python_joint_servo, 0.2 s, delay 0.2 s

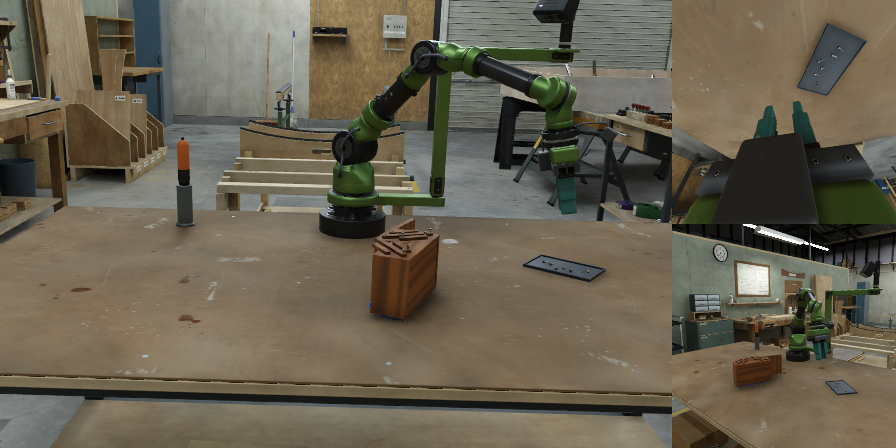R joints -48 39 -4 67 -11 76 120, 372 418 167, 3 20 -98, -98 17 0, 26. Camera 1688 -30 473, -97 -1 -26, -1 100 3
arm.servo_j([-0.842, 0.684, -0.072, 1.164, -0.197, 1.334, 2.094])
arm.gripper.move(0.026)

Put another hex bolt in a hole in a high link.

arm.servo_j([-0.955, 0.804, -0.043, 1.164, -0.163, 1.162, 2.269])
